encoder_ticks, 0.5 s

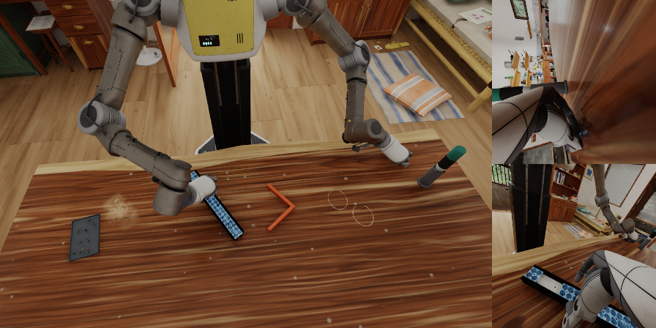R joints 49 34 -51 86 99 -93 -65, 537 -124 73, -22 -13 -97, -55 84 1, 24, tips 15 23 122, 17 79 123, 7 47 80, -11 44 71. L joints -4 51 -23 92 -15 -77 40, 433 675 13, -34 71 -62, -91 -41 3, 0, tips 18 -43 123, 19 -61 123, 7 -49 67, -12 -47 60. Torso joints 765. Base. Camera 975 4 869, -56 4 -83, 10 99 -2
2606,2438,1464,3032,3171,993,1307,24,15,23,122,17,79,123,7,47,80,-11,44,71,1998,2625,1786,3091,1877,1177,2507,0,18,-43,123,19,-61,123,7,-49,67,-12,-47,60,765,0,0,2048

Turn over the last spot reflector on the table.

2606,2439,1464,3032,3171,993,1307,24,15,23,122,17,79,123,7,47,80,-11,43,71,2007,2614,1780,3099,1871,1158,2501,0,18,-40,122,19,-63,123,7,-48,68,-12,-46,61,765,0,0,2048
